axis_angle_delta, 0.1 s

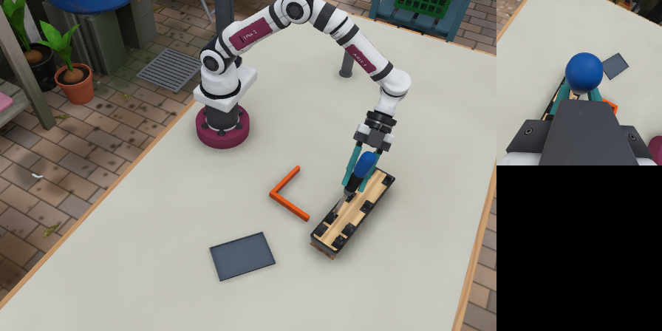R 462 -149 949, 0 -70 -71, -97 -17 17, 29. Camera 539 -804 1764, -31 55 -78, 87 49 1

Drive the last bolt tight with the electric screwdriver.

position: 0.1 0.0 -0.3; gripper: 0.0
